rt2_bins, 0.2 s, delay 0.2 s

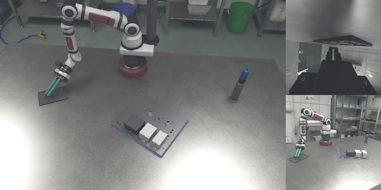R 271 -413 30, 82 -43 -38, 46 89 -1, 6. Camera 1034 167 965, -65 -7 -76, -10 99 0

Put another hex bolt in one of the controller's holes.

0 141 149 147 112 139 151 255
